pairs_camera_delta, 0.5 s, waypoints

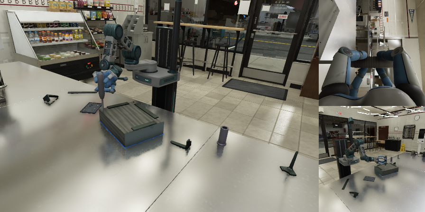R -303 -108 1087, -9 41 -91, -68 -69 -24, 42, tips 0 -31 155, 31 0 155, 0 30 155, -31 0 155. Base. Camera 1358, 5 -91 -41

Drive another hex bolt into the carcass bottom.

position x=+0 y=+3 z=+1 rotation rx=+0.2 ry=+0.2 rz=-0.2 grip=-15 thumb thumb_x=+0 thumb_y=+18 thumb_z=-8 index index_x=-32 index_y=+1 index_z=-17 middle middle_x=+4 middle_y=-33 middle_z=-19 ring ring_x=+32 ring_y=+1 ring_z=-18
